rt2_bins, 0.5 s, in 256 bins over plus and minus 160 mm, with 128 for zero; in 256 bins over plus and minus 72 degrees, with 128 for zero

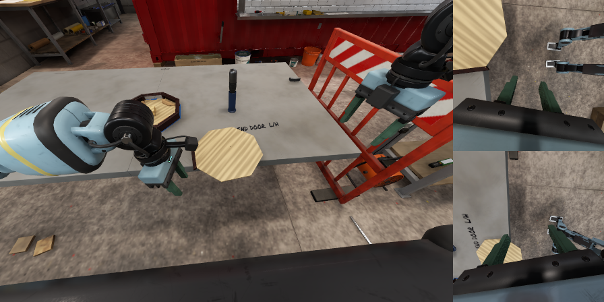R 451 -368 257, 0 0 -100, -96 -29 0, 79. L 409 105 129, -8 -20 -98, -98 20 4, 45. Base. Head -5 51. Camera 200 -7 515, 63 -6 -78, -9 -100 0

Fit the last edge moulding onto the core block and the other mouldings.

0 128 128 128 128 128 128 72 139 155 142 144 123 144 151 128 128 128 128 128
